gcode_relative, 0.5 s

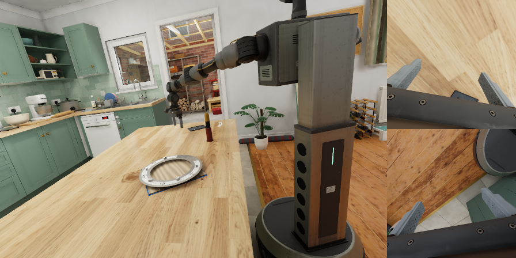R 391 -349 143, 0 0 -100, -69 72 0, 110. L 541 635 93, 0 0 -100, 93 38 0, 110. Base. Camera -849 663 440, 96 -10 -28, -14 -98 -15

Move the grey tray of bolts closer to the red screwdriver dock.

T1 G91 G1 X-4.9 Y-5.1 Z-0.3 A-0.3 B0.0 C-0.7 S110.0
T2 G91 G1 X8.7 Y-7.6 Z0.0 A-0.2 B0.2 C-0.7 S110.0
M100 (base) -0.1 0.0 -14.5
